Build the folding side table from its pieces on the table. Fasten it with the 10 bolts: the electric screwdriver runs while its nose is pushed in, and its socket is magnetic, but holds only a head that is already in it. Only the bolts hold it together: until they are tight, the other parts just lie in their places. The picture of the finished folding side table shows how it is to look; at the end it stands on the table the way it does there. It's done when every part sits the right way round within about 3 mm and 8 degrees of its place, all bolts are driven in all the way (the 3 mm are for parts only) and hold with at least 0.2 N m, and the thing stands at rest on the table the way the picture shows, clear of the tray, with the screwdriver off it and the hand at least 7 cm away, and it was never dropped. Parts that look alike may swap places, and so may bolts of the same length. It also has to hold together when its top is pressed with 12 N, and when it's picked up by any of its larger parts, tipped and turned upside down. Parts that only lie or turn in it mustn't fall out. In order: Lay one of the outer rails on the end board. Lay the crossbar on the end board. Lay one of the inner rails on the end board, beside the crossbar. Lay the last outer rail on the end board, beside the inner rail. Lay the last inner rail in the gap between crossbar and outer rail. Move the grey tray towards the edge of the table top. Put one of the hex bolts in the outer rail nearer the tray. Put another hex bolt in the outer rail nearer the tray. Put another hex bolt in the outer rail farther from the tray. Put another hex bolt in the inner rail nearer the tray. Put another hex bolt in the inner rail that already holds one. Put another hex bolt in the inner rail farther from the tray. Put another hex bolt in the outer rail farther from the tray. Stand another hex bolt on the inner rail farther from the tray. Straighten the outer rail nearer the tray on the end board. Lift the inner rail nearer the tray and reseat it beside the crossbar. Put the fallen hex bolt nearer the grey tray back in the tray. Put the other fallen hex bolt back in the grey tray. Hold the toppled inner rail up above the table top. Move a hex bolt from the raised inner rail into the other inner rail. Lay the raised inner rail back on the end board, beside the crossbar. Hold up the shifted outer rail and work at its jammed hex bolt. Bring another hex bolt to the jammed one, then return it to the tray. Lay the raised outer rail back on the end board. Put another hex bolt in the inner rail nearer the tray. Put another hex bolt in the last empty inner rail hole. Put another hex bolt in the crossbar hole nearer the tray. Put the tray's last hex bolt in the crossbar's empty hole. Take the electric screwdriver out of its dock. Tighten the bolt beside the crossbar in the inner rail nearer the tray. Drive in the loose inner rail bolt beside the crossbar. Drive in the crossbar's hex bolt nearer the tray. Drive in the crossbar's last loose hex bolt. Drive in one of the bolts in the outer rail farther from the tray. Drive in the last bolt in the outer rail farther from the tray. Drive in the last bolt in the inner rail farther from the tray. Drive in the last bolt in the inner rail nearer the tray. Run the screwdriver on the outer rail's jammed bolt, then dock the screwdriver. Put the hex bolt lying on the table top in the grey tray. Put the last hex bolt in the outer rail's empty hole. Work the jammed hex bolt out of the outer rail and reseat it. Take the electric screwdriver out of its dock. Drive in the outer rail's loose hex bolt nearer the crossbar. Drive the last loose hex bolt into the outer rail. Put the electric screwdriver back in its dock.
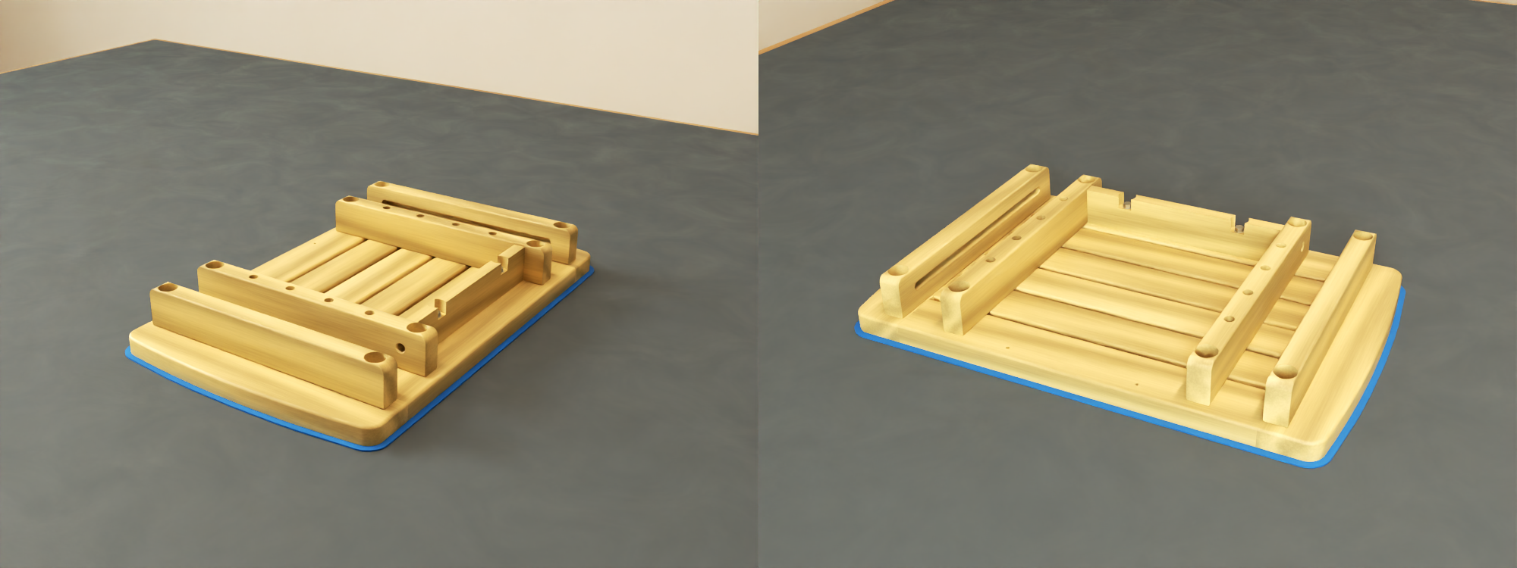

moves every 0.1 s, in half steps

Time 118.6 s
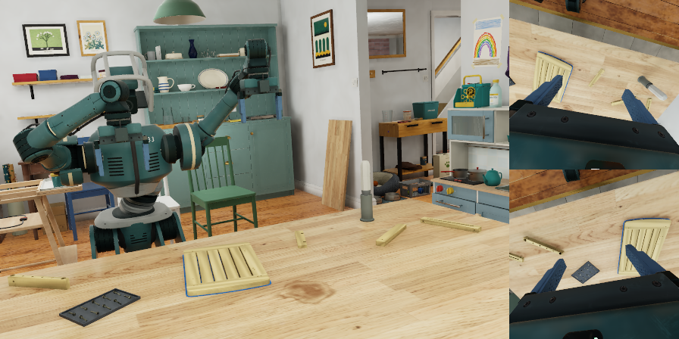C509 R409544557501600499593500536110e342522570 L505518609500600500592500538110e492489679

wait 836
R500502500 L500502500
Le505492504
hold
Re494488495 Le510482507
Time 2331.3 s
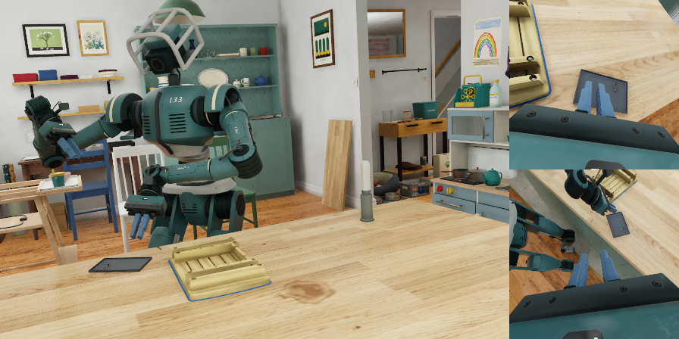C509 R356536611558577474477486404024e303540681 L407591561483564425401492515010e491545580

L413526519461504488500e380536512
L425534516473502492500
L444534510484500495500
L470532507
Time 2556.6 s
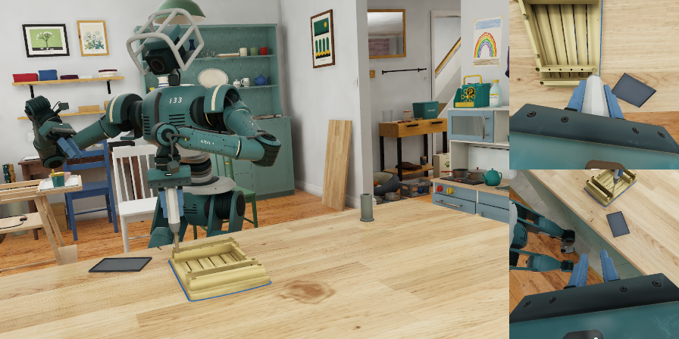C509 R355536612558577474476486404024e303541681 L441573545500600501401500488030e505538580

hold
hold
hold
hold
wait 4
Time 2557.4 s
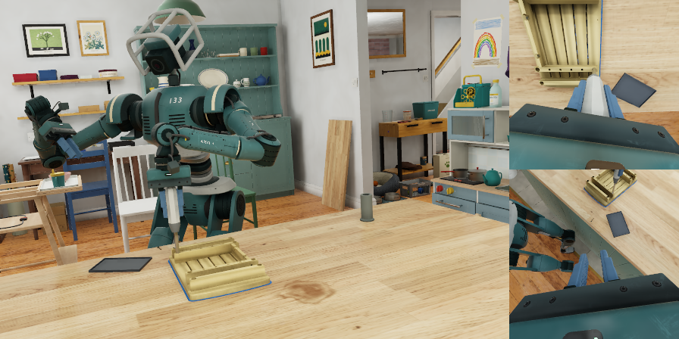C509 R355536612558577474476486404024e303541681 L441573545500600501401500488030e505538580

hold
hold
hold
hold
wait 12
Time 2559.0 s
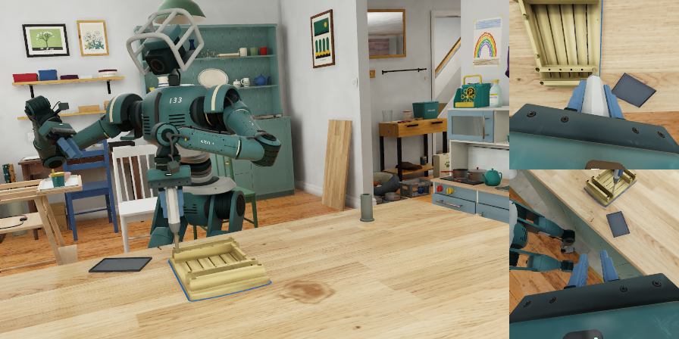C509 R355536612558577474476486404024e303541681 L441573545500600501401500488030e505538580

hold
hold
hold
hold
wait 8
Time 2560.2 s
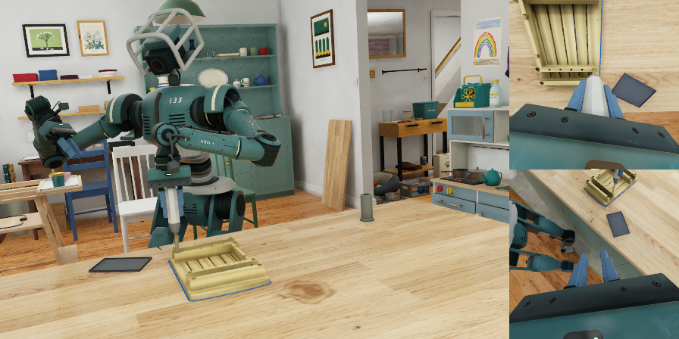C509 R355536612558577474476486404024e303541681 L441573545500600501401500488030e505538580

hold
hold
hold
hold
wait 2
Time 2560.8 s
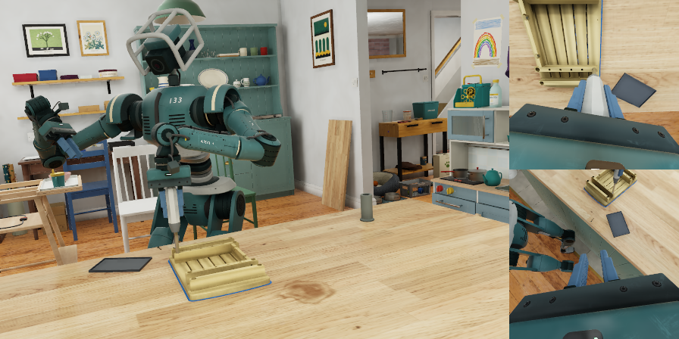C509 R355536612558577474476486404024e303541681 L441573545500600501401500488030e505538580

hold
hold
hold
hold
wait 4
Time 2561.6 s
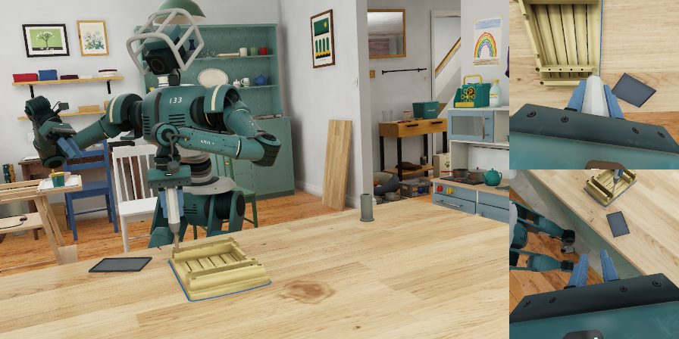C509 R355536612558577474476486404024e303541681 L441573545500600501401500488030e505538580

hold
hold
hold
hold
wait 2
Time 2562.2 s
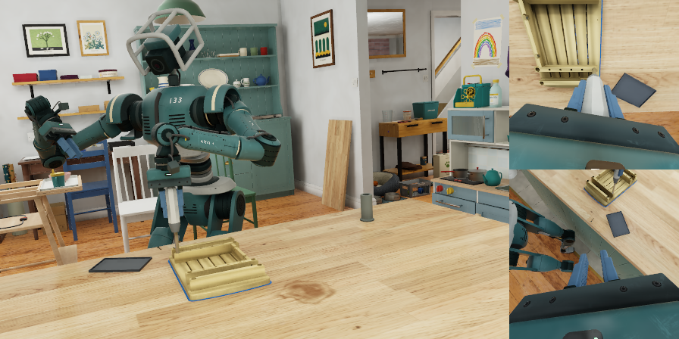C509 R355536612558577474476486404024e303541681 L441573545500600501401500488030e505538580

L500510500
L500504500
L500496500e505488496
L499490502
L499486502e505480494
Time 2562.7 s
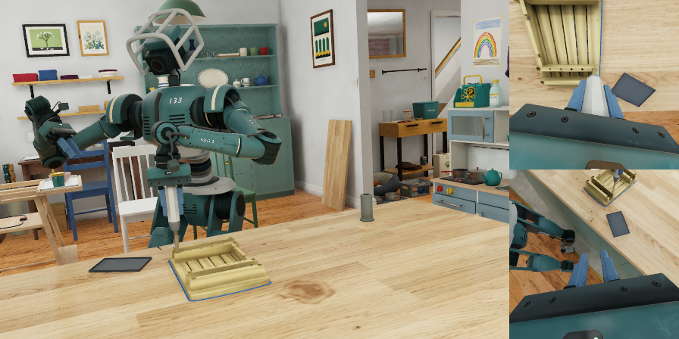C509 R355536612558577474476486404024e303541681 L441572545500600501401500488030e505537579

L499476502
L499468502e502472491
L496468502e500468490
L485462506e494462488
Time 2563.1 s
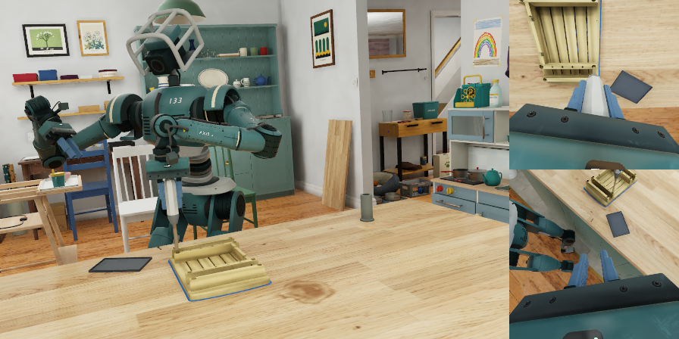C509 R355536612558577474476486404024e303541681 L441568545500600501401500488030e506531578

L465452516e481456483
L447448527e467448477
L432454536e457444475
L424462540e447448477
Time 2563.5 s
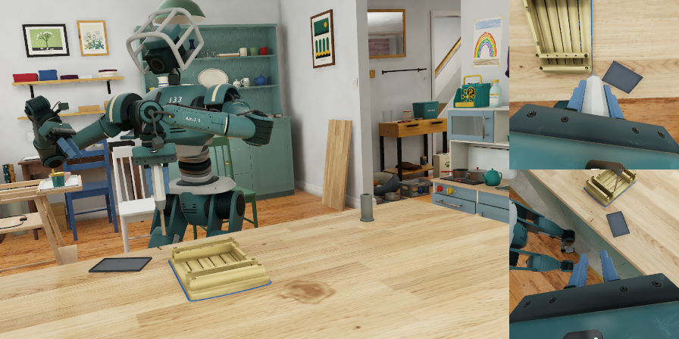C509 R355536612558577474476486404024e303540682 L430557551500600501401500488030e500521573

L421464541e439456481
L420468542e435458486
Re500502500 L420474540
L421478535e426480492
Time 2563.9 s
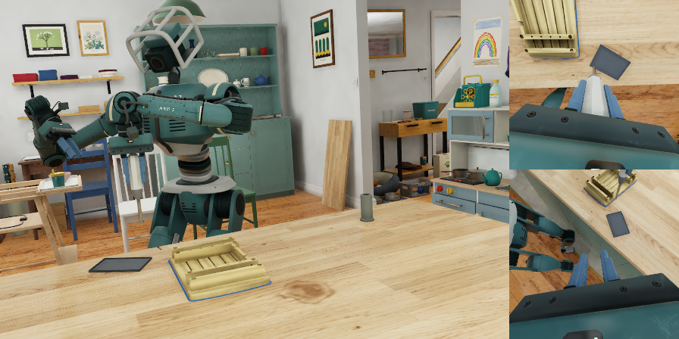C509 R355536612558577474476486404024e303540682 L413551559500600501401500488030e486513570

Re499506494 L425484533500502500500
L434484530
L452492524
L472500514
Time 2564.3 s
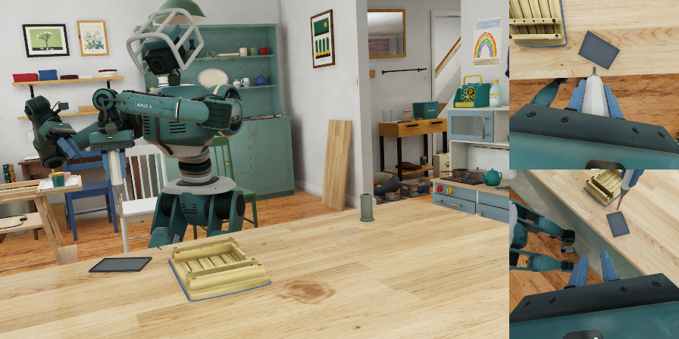C509 R355536612558577474476486404024e303540681 L399548565500600501401500488030e473510570

L486498505
hold
hold
hold
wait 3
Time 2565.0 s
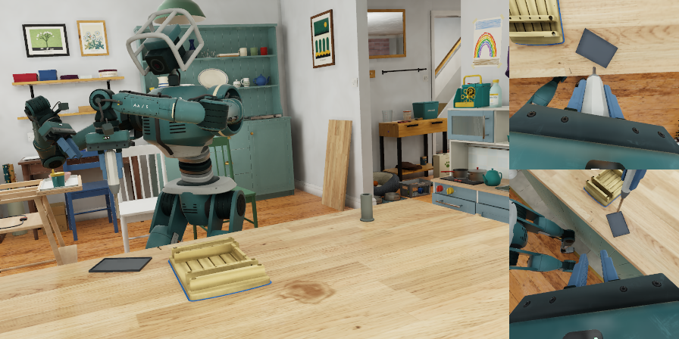C509 R355536612558577474476486404024e303541681 L397548566500600501401500488030e471510570

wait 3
B501498506
B503495517
B506491532
B508488546
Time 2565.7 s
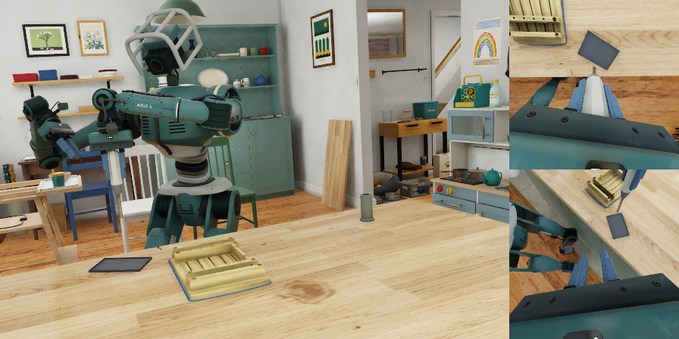C509 R356536608559577477481486403024e301541675 L401548564500600501401500484030e474510571

B510485557
B512483565
B513481571
B514480574
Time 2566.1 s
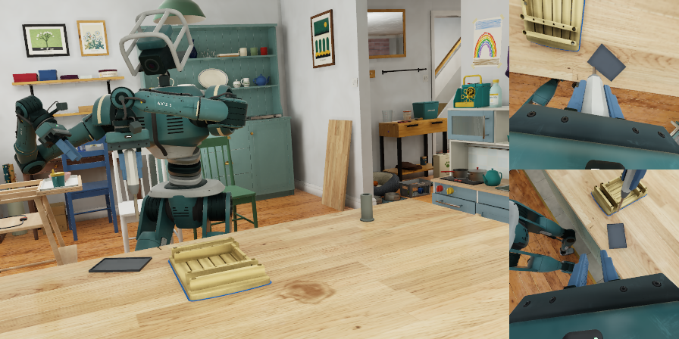C509 R362536596562577487497486401024e296541649 L413548559500600501405500468030e486510580

B513480573
B513482569
B511484562
B509486552
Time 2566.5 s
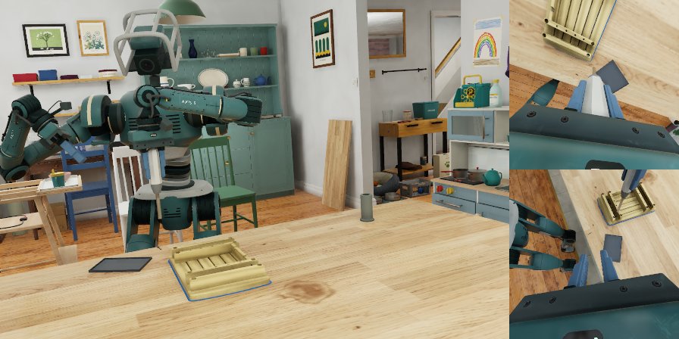C509 R373536579564577502520486403024e296541619 L431548556499600501415500447030e496510591

B507489541
B505493527
B502497513
L502498501
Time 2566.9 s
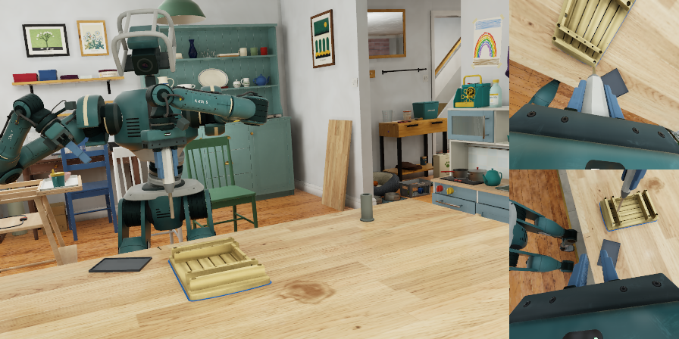C509 R378536573563577508528486405024e298541607 L438548555499600501420500439030e500510596

hold
hold
hold
hold
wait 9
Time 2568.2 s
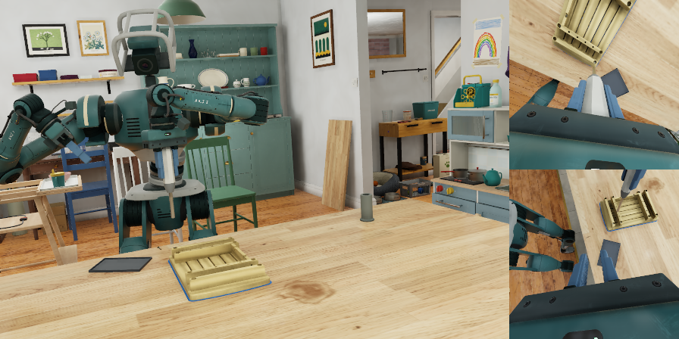C509 R378536574563577507528486405024e298541607 L438548556499600501420500439030e500510596

L500512500
L496550499
L496580499
L497584498
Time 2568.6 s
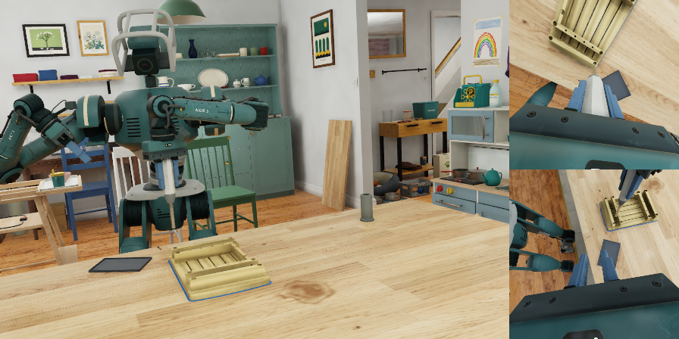C509 R378536574563577507528486405024e298541607 L438555556500600501420500439030e500515597

L500566497
L500534500
hold
hold
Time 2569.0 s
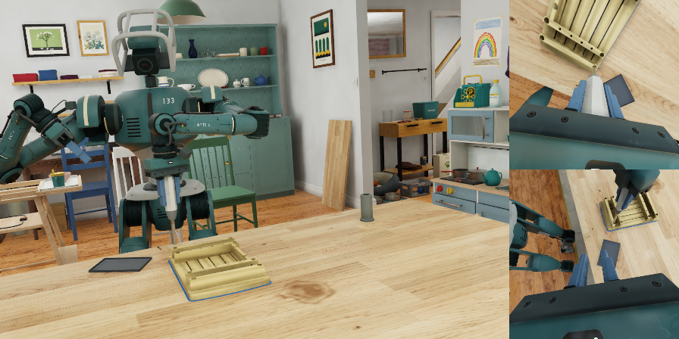C509 R378536574563577507528486405024e298541607 L438567555499600500420500440030e500520597

hold
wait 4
R500500500500500500505
R508508496501500498500
R518522489504500495500
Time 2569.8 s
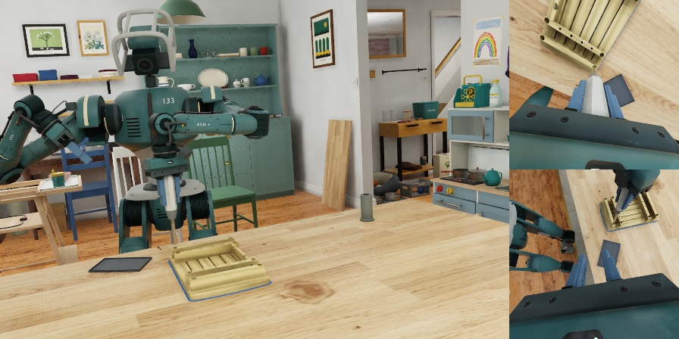C509 R380538573564577508528486405029e298541607 L438567555499600500420500439030e500519597

R533540480506498492497
R545556474507498488500
R554568468509498484500
R558576466512496484500
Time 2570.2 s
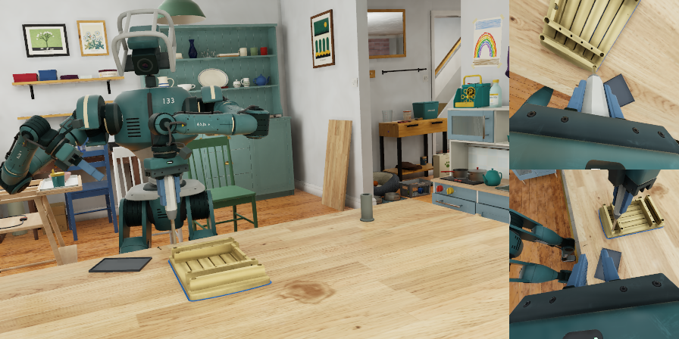C509 R390550567571569514529490405026e305549606 L438567555500600500420500439030e500519597

R559578465511496486500
R557576465509498484500
R559574465509498484500
R562574464512498484500
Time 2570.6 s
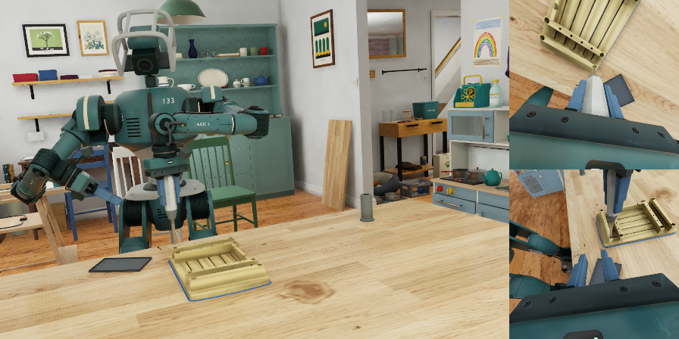C509 R401565561577561521531494405026e316558604 L438567555500600500420500439030e500519597

R564576466512498484500
R564578468509498484500
R562576474508498486500
R563576477510498487500
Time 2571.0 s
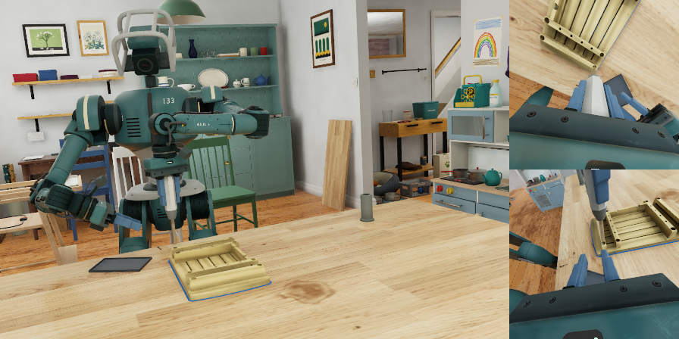C509 R415582554582549528533499405026e331564602 L438567555500600500420500439030e500519597

R558574484508498489500
R552570487505498494500
R542556494502500497500
R530536500
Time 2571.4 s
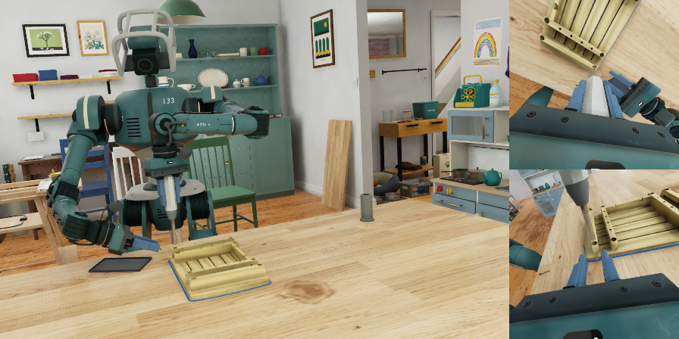C509 R426596552585543532534501406026e344566600 L438567555499600500420500439030e500519597

R514518501
R504506501
hold
hold
hold
R500500500
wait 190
R500500500500500500503
